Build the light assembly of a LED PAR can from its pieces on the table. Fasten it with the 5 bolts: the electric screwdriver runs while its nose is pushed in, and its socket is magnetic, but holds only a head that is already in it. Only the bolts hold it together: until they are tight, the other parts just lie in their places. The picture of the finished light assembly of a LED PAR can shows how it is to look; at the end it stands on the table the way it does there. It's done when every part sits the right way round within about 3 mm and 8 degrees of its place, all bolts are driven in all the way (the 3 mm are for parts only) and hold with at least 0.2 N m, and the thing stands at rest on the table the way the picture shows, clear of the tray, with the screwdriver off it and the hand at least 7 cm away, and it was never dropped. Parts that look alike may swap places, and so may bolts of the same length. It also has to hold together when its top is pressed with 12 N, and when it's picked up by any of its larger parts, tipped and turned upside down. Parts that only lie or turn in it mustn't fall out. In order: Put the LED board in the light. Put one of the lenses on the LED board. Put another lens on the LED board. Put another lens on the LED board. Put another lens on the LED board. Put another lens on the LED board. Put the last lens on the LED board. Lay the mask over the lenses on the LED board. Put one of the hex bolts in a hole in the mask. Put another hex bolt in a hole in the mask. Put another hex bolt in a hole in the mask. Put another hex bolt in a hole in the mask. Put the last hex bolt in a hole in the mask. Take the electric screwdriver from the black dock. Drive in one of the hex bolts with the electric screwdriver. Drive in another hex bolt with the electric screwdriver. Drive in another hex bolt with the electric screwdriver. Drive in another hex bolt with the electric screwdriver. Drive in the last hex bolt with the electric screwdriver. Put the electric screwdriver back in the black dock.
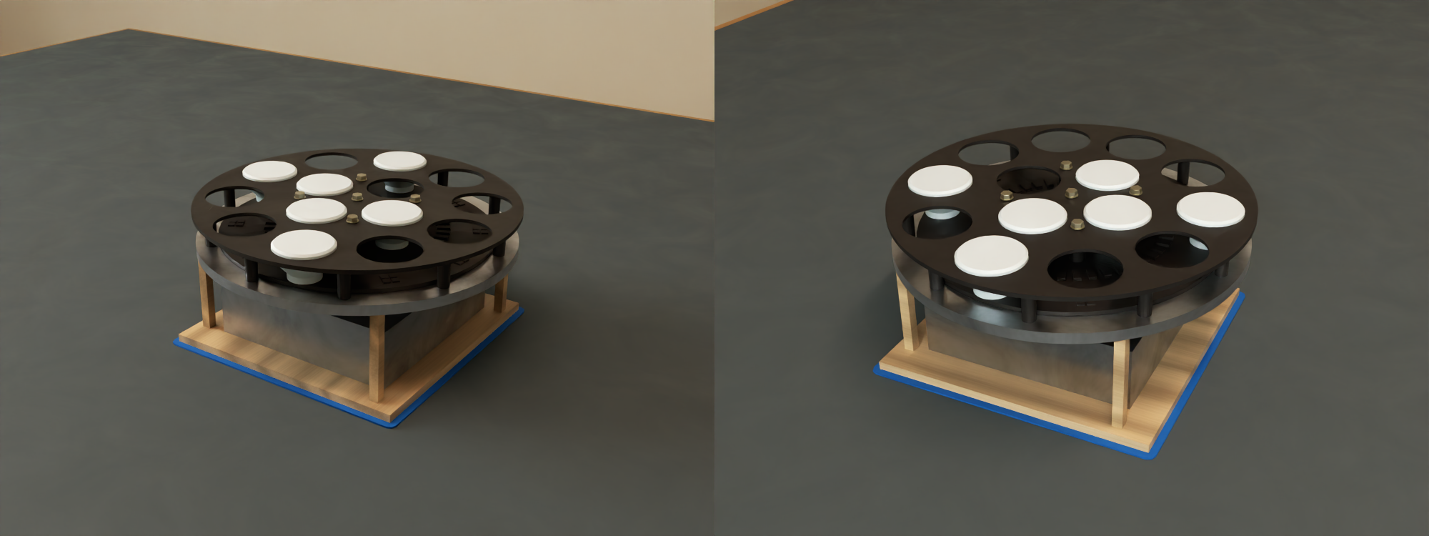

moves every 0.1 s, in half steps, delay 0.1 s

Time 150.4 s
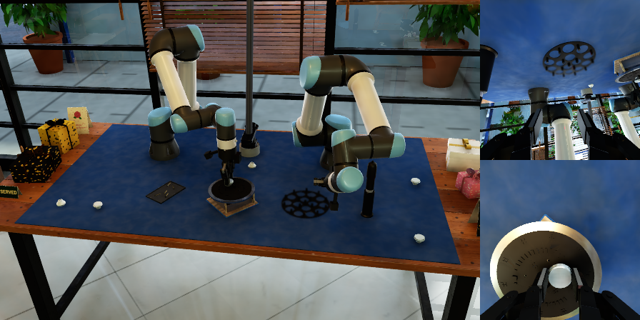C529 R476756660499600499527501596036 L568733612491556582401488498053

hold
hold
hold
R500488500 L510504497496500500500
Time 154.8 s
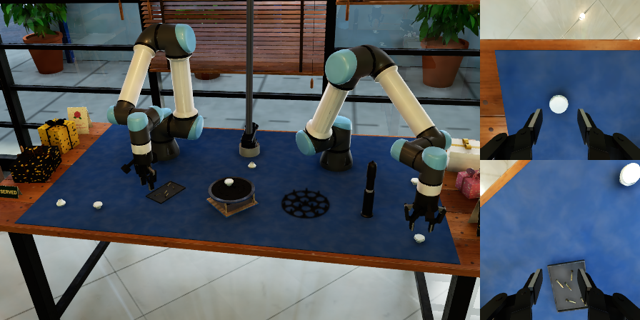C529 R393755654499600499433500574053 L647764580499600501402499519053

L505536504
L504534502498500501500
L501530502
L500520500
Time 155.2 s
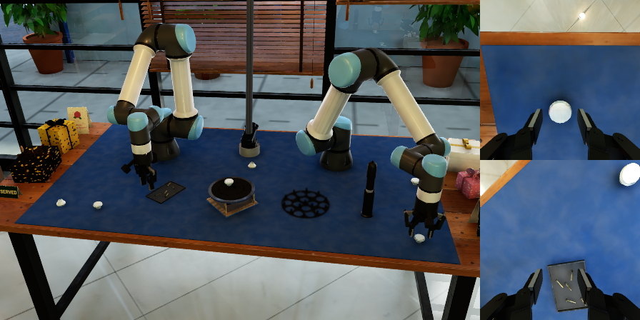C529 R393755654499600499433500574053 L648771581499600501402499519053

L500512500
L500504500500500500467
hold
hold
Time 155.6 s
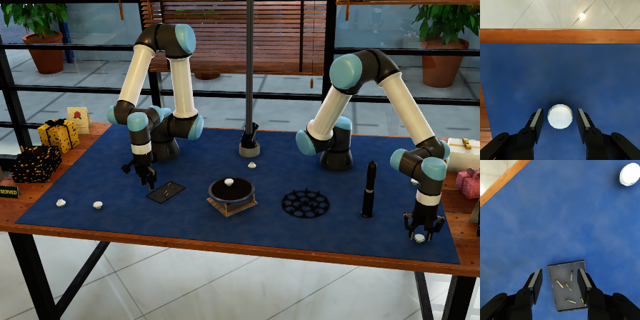C529 R393755654499600499433500574053 L648773581499600501402499519036

hold
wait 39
R486500499500496500500 L500484500
R468502500500490500500 L500466500
R444508499500482500500 L479450496
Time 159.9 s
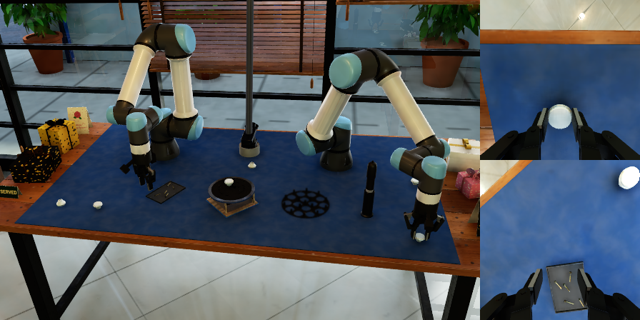C529 R391755654499600499431500572053 L648771581499600500402499519035

R423512498500474500500 L448446493
R410510496500468500500 L422450489
R406508496501466502500 L409464485
R404508497501468502500 L406472484
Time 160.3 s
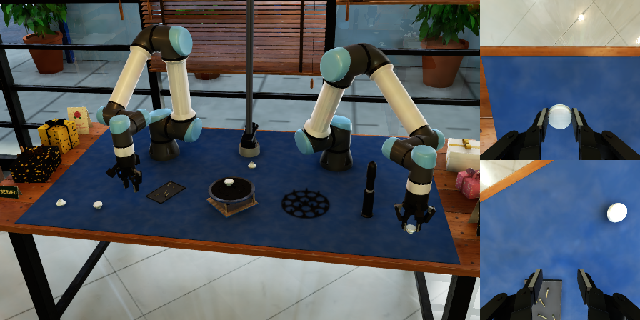C529 R371757653500600500416500554053 L632759578499600501402499519035

R403508495501468502500 L406472484
R404508492501468502500 L404472488
R407510493500468500500 L400474490
R416512494498472501500 L399476493
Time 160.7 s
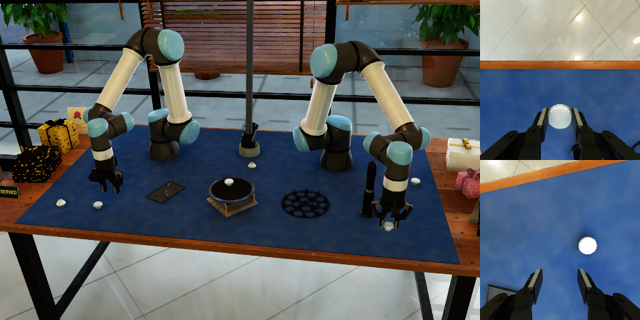C529 R353759652500600500406500534053 L614754576499600501402499519035

R431512495499478503500 L400478494
R454514496499484503500 L398478498
R476518498501490502500 L396480503501500502500
R490514499 L395482509
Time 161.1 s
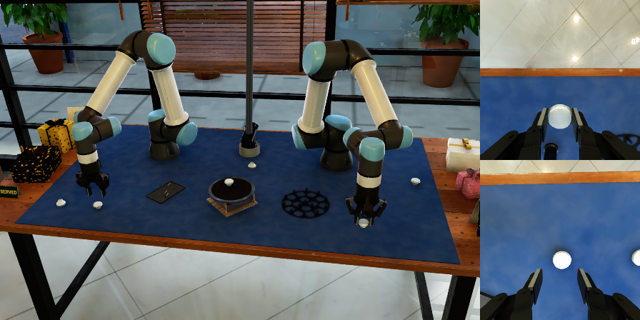C529 R339762651500600500402500519053 L589749575500600501402499519035

L398486511
L400490515
L402494521
L403492527
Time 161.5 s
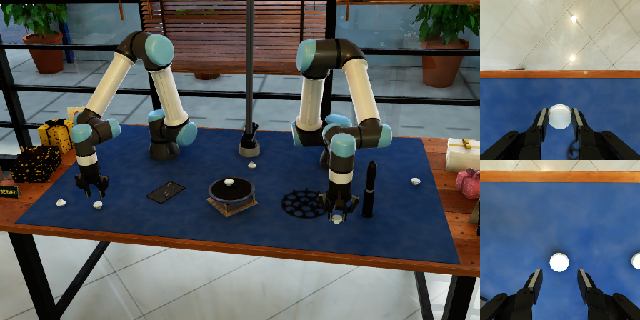C529 R339763651499600500402499519053 L569746578500600501402499519035

L405490531
L405490535
L407492539
L408494540
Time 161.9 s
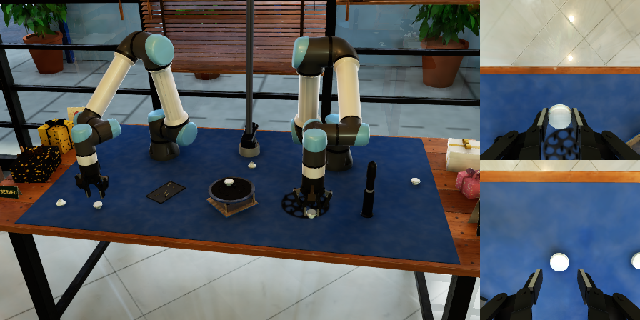C529 R339763651499600500402499519053 L546744586500600501402500519035

L408498540
L409498542
L413496545
L417494549
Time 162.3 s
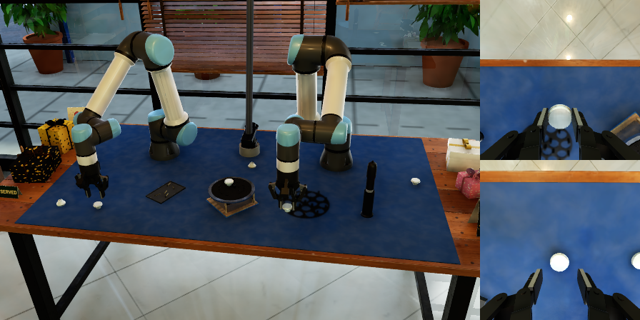C529 R339763651499600500402499519053 L526743596500600501402500519035

L420494554
L419494560
L418494562
L422496565
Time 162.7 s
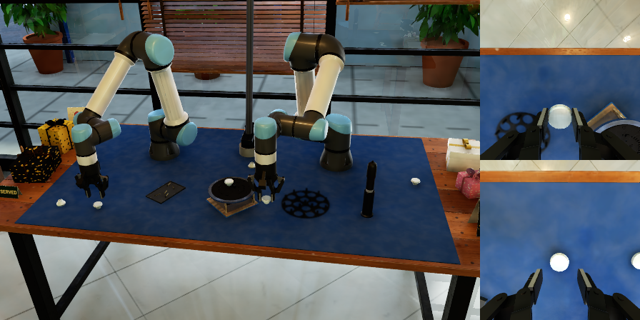C529 R339763651499600500402499519053 L510742607500600501402500519035

L426502569
L428508573
L429510574
L434512574
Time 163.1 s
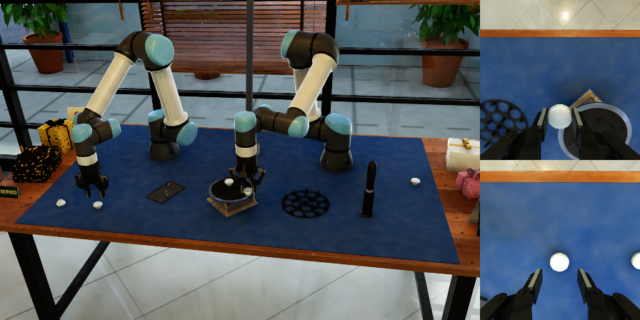C529 R339763651499600500402499519053 L492743624500600501402500519035

L435516576
L438518577
L439520578
L446526567
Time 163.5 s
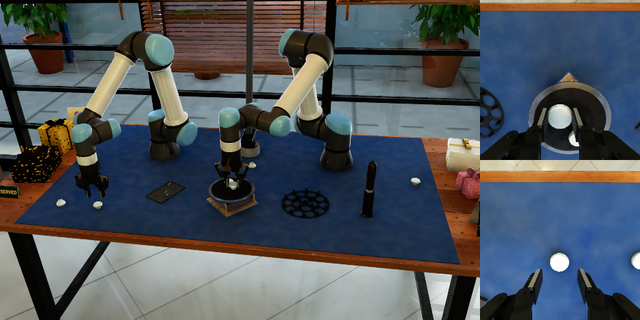C529 R339763651499600500402499519053 L480747639501600501402500519035

L457532554
L475534533501498502500
L490530510
L498520501
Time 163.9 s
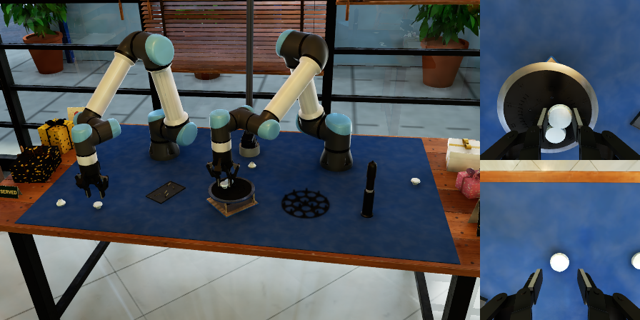C529 R339763651499600500402499519053 L472754649500600501402500518035

hold
hold
hold
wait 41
L498502501498500501500
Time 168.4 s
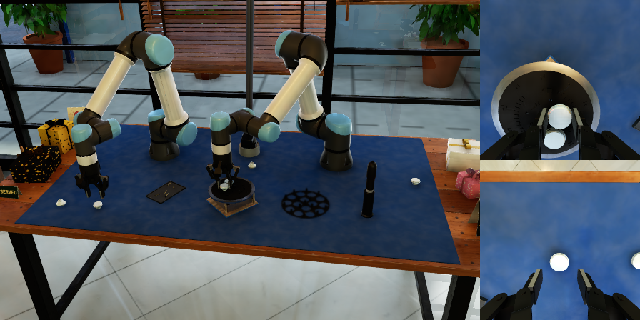C529 R339763651499600500402499519053 L472755649500600501402500518035

L498504504496500500500
hold
hold
hold
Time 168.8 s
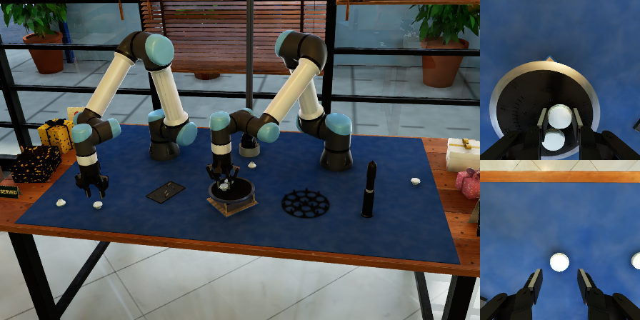C529 R339763651499600500402499519053 L471756649500600499402500518035

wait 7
L500500500504500502500
hold
L501502502504500502500
L499504503
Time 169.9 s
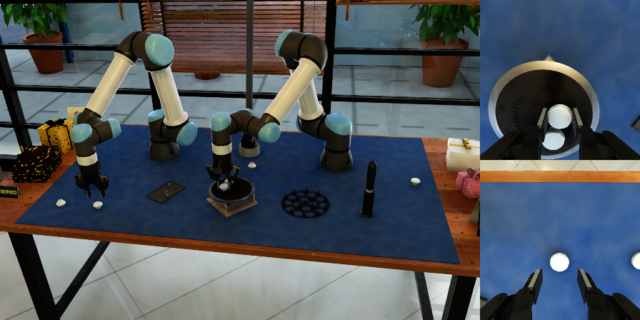C529 R339763651499600500402499519053 L472756650498600502402498518035

L500504500
L500504500
L500506500
L500508500
L500500500
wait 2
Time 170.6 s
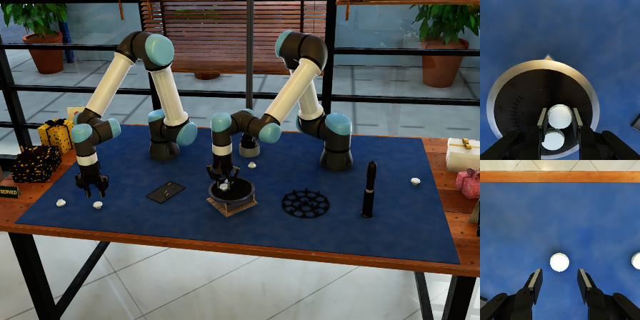C529 R339763651499600500402499519053 L471756650498600502402498518035

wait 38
L500498500
L500496500497500499500
hold
L500500500497500499500
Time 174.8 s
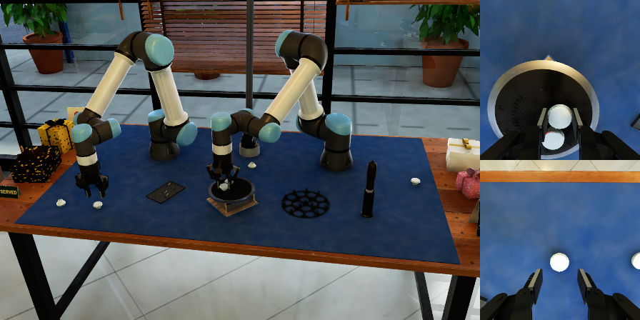C529 R339763651499600500402499519053 L471756650498600501402498518035

L500504500497500499500
L500506500
hold
L500506500
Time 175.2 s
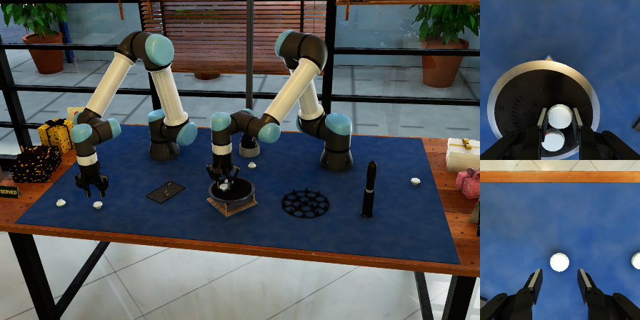C529 R339763651499600500402499519053 L471756650499600500402499518035

L500508500
L500500500
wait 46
L500498500
L500496500500504500500
L500498500500516500500
L500500500500528500500
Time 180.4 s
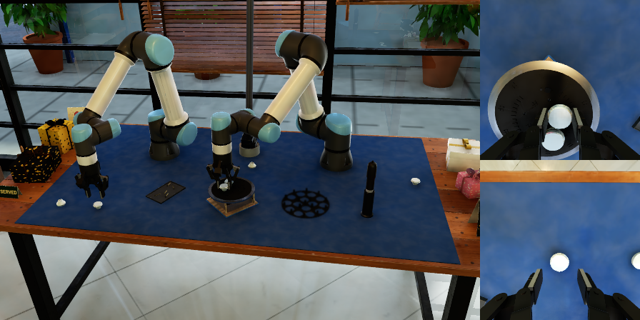C529 R339763651499600500402499519053 L471756650499600500402499521035

L500500500500532500500
L500500500500534500500
L500500500500534500500
L500500500500534500500
